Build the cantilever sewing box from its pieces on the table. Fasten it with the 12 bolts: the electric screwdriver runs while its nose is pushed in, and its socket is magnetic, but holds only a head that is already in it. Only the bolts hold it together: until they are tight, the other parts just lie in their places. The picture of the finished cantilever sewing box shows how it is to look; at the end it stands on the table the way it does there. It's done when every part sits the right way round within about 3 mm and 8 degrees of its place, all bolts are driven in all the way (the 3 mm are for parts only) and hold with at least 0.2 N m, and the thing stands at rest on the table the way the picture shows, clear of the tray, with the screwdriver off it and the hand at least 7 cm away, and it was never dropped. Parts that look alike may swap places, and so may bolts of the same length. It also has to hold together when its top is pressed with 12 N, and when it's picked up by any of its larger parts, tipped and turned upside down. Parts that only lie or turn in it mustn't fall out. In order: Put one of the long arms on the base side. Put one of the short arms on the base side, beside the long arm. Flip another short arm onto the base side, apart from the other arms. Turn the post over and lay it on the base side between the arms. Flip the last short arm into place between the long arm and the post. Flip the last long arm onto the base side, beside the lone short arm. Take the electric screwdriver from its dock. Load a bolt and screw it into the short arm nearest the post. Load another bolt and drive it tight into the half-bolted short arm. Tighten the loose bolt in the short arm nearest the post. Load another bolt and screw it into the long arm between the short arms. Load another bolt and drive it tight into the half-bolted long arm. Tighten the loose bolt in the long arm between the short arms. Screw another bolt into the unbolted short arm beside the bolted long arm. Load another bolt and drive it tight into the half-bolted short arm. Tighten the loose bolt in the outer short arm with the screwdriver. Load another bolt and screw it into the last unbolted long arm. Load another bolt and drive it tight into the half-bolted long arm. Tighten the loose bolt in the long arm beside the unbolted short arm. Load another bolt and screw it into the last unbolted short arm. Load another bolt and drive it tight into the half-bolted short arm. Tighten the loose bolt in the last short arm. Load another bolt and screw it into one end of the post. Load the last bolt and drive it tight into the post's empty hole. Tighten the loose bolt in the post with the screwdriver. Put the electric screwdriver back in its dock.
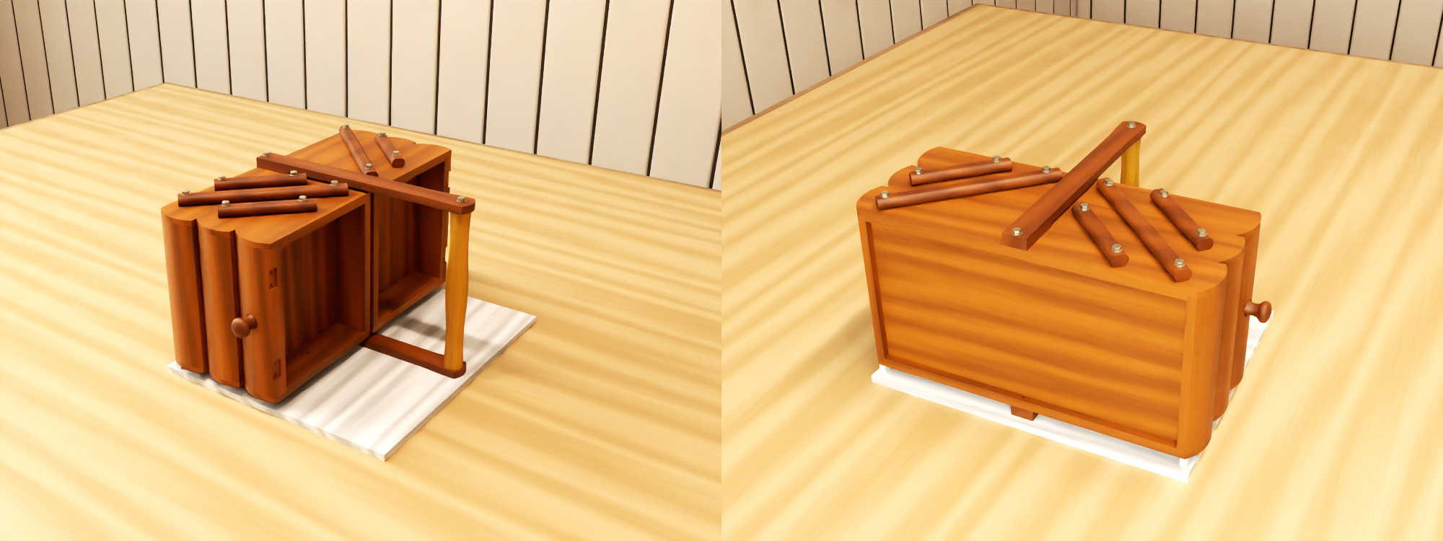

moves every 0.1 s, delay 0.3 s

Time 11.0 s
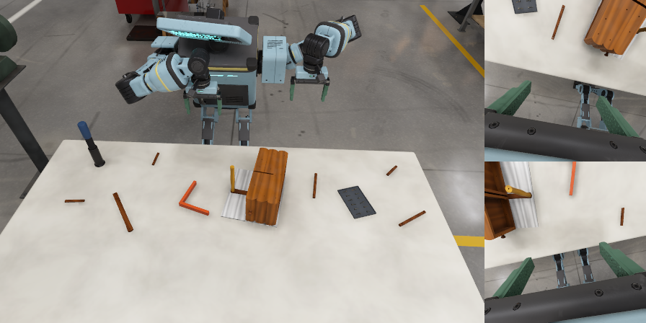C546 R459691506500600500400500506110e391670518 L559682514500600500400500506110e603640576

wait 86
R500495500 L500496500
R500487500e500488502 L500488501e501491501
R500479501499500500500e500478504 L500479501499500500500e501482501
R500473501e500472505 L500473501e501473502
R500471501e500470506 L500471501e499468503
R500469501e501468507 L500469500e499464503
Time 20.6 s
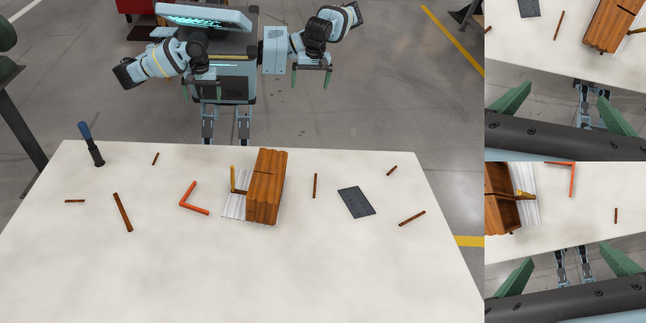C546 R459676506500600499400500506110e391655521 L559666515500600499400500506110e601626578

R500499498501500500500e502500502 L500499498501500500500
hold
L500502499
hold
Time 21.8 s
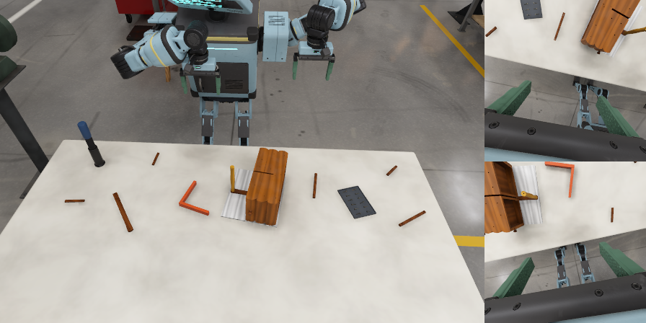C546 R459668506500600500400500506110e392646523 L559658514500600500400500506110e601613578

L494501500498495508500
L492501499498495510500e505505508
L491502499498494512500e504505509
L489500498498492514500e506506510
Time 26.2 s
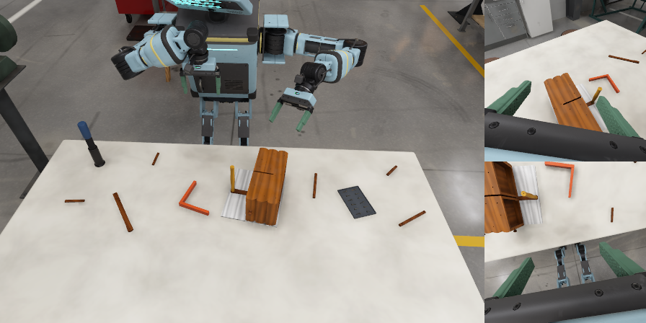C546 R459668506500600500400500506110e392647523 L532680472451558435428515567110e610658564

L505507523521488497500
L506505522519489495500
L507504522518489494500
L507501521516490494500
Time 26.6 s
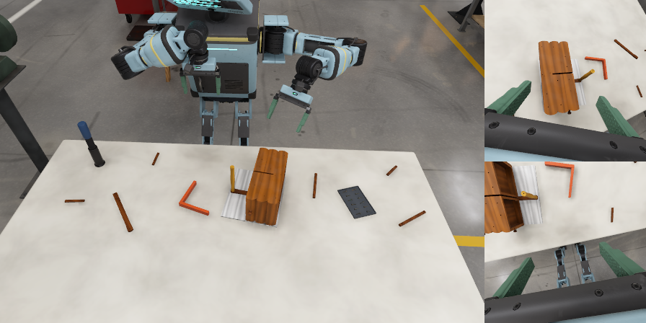C546 R459668506500600500400500506110e392647523 L532686481462580454415489551110e608654559

L508500520515491494500e495490494
L508498519513491493500
L508497518511492493500
L508499518511493493500
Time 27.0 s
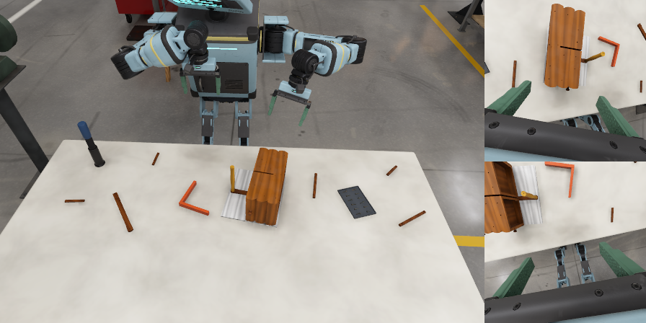C546 R459668506500600500400500506110e392647523 L535687491475593472407485533110e606651556

L507495515509493494500
L507495513508494494500
L506496512507495494500
L505496510505496495500
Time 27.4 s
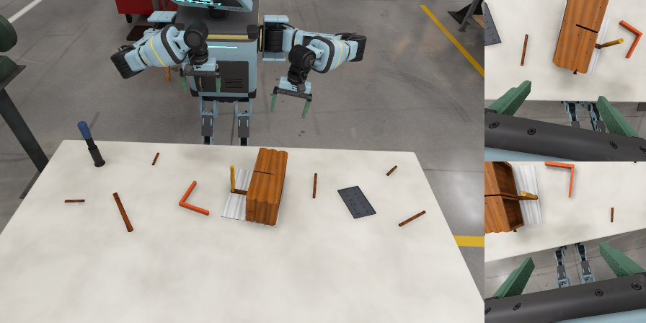C546 R459668506500600500400500506110e392646524 L539686499487598487402490518110e604648554

L504497508504496496500
L504497506503497497500
L503498504503498498500
L502499503502499498500
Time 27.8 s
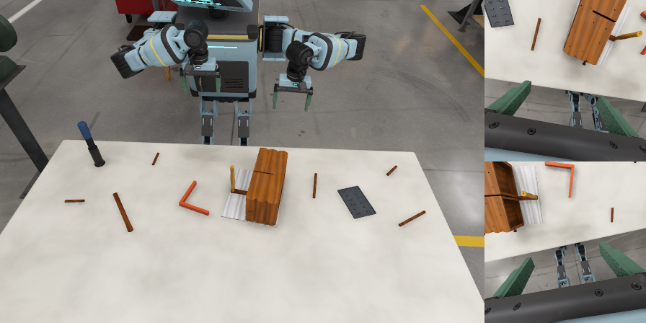C546 R459668506500600500400500506110e392646524 L542684504496600496401497509110e603646553

hold
hold
hold
hold
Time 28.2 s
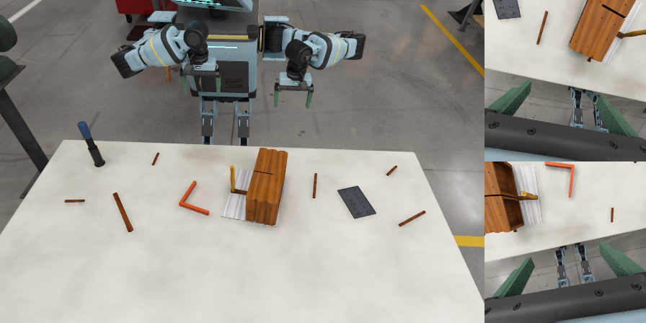C546 R459668506500600500400500506110e392646524 L543683506500600500400500506110e603645552

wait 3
R501500501
R502500502501501498500
R504500503502501497500
R506501504502502496500e497500500
R508501506503503494500 Le500497501
R509500508504504493500e494499501
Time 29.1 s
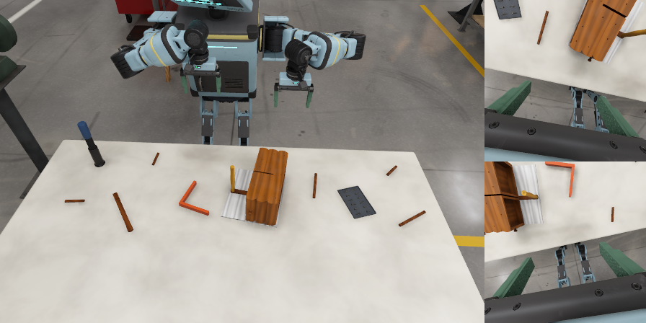C546 R459668506501600500400501506110e391646524 L543683506500600500400500506110e603645552

R511497509505504492500e493496501
R512501511507505491500e493500501 Le500500500
R515495513508506489500e492497503
R516494515509507488500e491497503 L500498500
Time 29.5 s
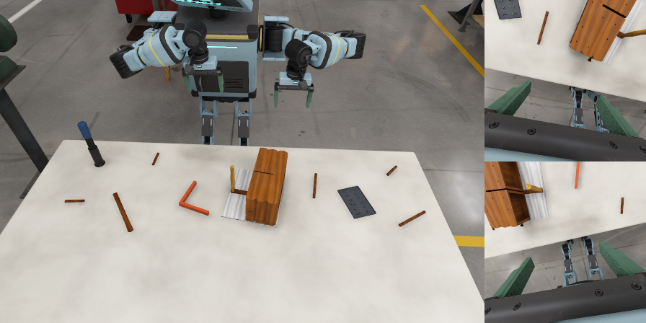C546 R462667509509600504401509510110e390646524 L543683506500600499400500506110e603645552

R516496516511509488500e491501502
R518490517513510487500e490498503
R518486518514511486500e489497504
R518486519516512486500e489499504
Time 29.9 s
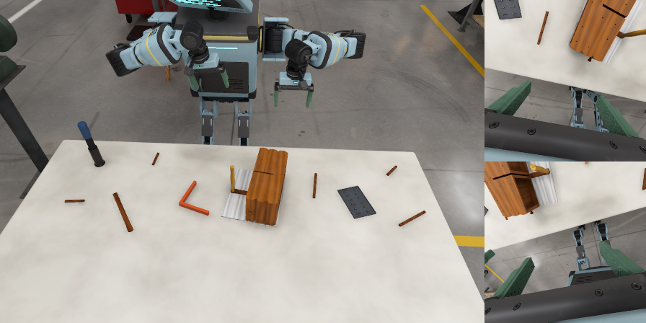C546 R468667514525596514405522521110e387645525 L543683506500600500400500506110e603645552

R519481518519513486500e488498504
R519477517521514486500e488498504
R518474515523515486500e487499505
R517467513525516486500e486497507
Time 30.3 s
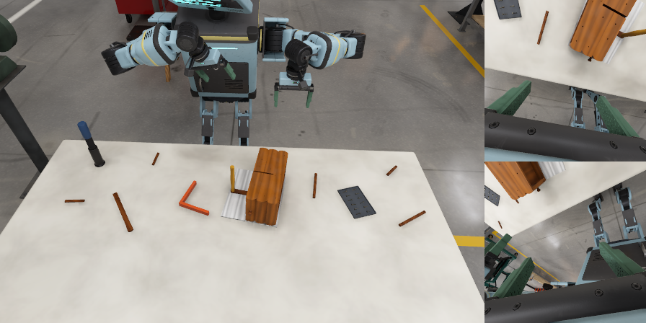C546 R476662522546584527415533542110e382644526 L543683506500600500400500506110e603644552

R515467509527518486500e485499506
R513465504530518486500e485500506 Le500501500
R511463499532519487500e485500507
R508458493533519487500e485496509
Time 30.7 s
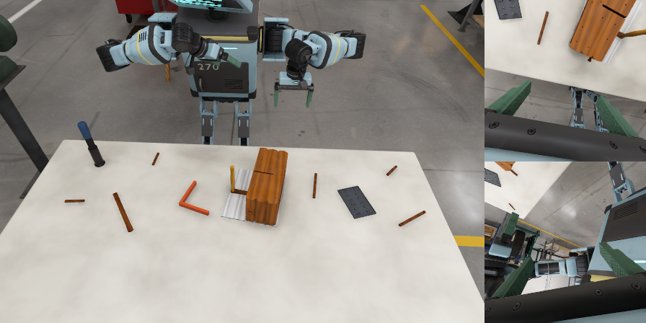C546 R484650529569561539435530570110e377643529 L543683506500600499400500506110e603644552

R505463486536520488500
R501463477538520488500e484500508
R496465471539520488500
R492469464540521488500e484499510
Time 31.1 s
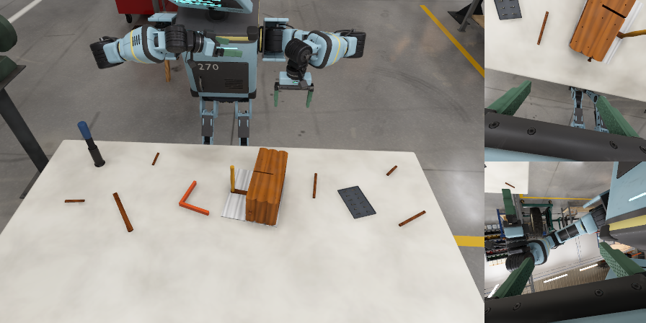C546 R489633529589527537462501592110e370642532 L543683506500600499400500506110e603644552

R487472459541522487500
R481481452542522487500
R475490447544522487500
R469495445544522486500
